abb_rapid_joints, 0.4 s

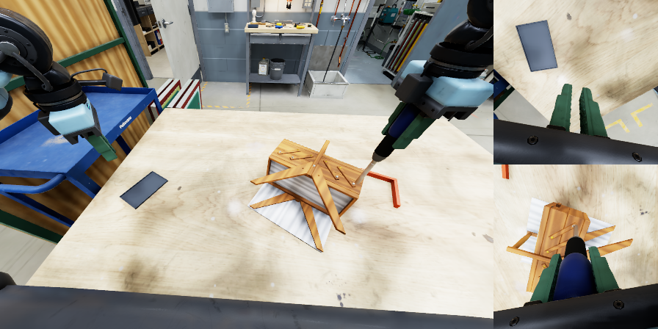R joints 150 51 -105 102 -68 98 139, 479 -284 335, 0 -1 -100, -100 0 0, 34. L joints 125 64 -79 111 -80 105 -2, 452 337 282, 0 0 -100, -77 -64 0, 12. Torso joints 402. Base. Head 3 48. Camera 195 4 545, 67 4 -74, 5 -100 0
T_ROB_R: MoveAbsJ [150.2,51.4,-104.7,101.9,-67.9,97.6,139.3], vmax, fine, tool0;
T_ROB_R: g_MoveTo 34.0;
T_ROB_L: MoveAbsJ [125.2,64.2,-79.2,110.9,-79.8,105.4,-1.5], vmax, fine, tool0;
T_ROB_L: g_MoveTo 11.8;
Set_torso [402.2];
Set_base [0.0,0.0,0.0];
Set_head [3.1,47.8];

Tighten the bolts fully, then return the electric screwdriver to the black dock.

T_ROB_R: MoveAbsJ [149.8,51.7,-104.8,102.2,-68.3,97.0,139.3], vmax, fine, tool0;
T_ROB_R: g_MoveTo 24.3;
T_ROB_L: MoveAbsJ [125.1,64.2,-79.2,111.0,-79.8,105.4,-1.5], vmax, fine, tool0;
Set_base [0.0,-0.1,0.0];
